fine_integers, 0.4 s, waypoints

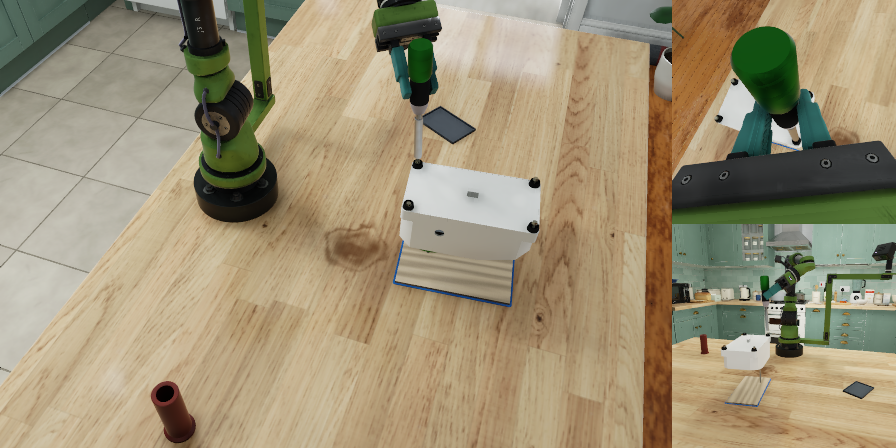R 357 -17 362, 45 -68 -58, -86 -49 -9, 30. Camera 497 -789 904, -22 63 -74, 94 34 0
35675,-1734,36166,21288,-13021,11635,2996

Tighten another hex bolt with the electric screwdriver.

35650,-1657,35897,21297,-13030,11640,0
